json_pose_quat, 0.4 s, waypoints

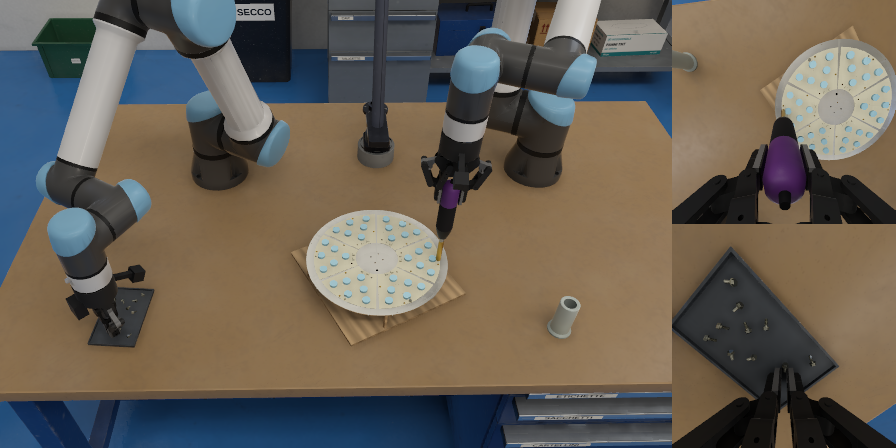R 578 -577 29, 0 -1 -100, 74 67 -1, 6. L 428 108 249, 0 -1 -100, -11 -99 1, 35. Camera 1305 -138 1034, -71 2 -70, 2 100 0
{"right": {"position": [0.578, -0.577, 0.029], "rotation": [0.003, 0.404, 0.915, -0.006], "gripper": 0.006}, "left": {"position": [0.428, 0.108, 0.249], "rotation": [0.006, 0.998, -0.057, 0.002], "gripper": 0.035}}

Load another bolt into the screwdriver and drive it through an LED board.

{"right": {"position": [0.577, -0.576, 0.029], "gripper": 0.000}, "left": {"position": [0.428, 0.108, 0.255], "rotation": [0.006, 0.999, -0.052, 0.002], "gripper": 0.025}}
